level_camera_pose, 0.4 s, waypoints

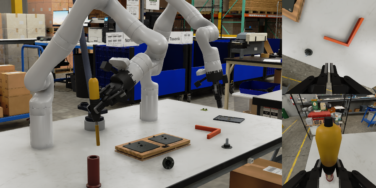R -136 255 1190, -62 54 -56, -65 4 76, 31. L 355 346 1705, 21 98 -5, 27 0 96, 5. Camera 1275, 0 18 98, 100 -1 0
R466564547438554444435504576031 L589587676521598495527500596005

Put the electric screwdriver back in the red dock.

R464581545438549439430500571000 L590586677520598495527500596008
